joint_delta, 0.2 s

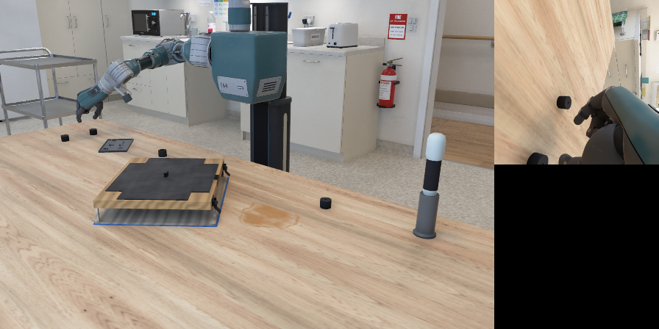R joints 101 111 -113 130 31 -67 24, 354 -508 78, -8 -60 -80, 100 -6 -5, 27, tips 15 18 124, 15 76 126, 6 44 74, -10 40 66, -21 39 60. Torso joints 580. Base. Camera 1149 1107 472, -67 -66 -32, -70 71 -1

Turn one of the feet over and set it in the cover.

R488501451510390452590501t500500500i500500500m500500501r500500501l500500500 T496 B500500500
